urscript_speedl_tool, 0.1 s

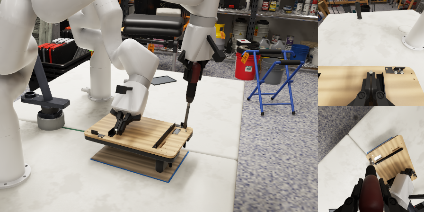R 124 318 988, -7 100 2, -82 -4 -58, 34. L -97 490 932, -30 62 -72, -92 1 38, 2. Camera 610, 2 40 91, 100 -5 0

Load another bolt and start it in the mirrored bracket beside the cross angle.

speedl(in_tool([0.000, 0.000, 0.000, 0.00, 0.00, 0.00]), a=5) # right
rq_move(255) # right
speedl(in_tool([0.000, 0.000, 0.000, 0.00, 0.00, 0.00]), a=5) # left
rq_move(255) # left
